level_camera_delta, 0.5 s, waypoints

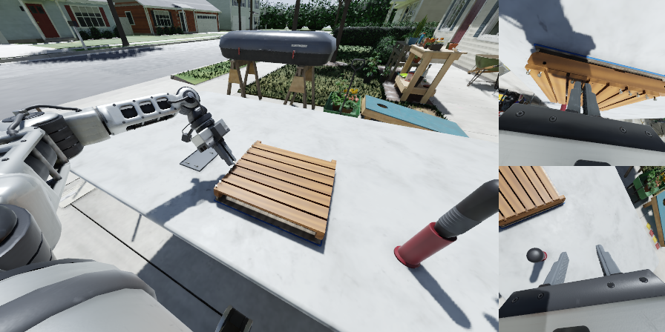R 428 107 197, 3 79 62, 66 -48 58, 52. L -59 330 420, 56 79 -27, 44 0 90, 6. Base. Head 28 40. Camera 407, 0 64 76, 100 0 0

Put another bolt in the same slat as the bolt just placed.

R500500500 L500504500500500500494 B500500500 E499500
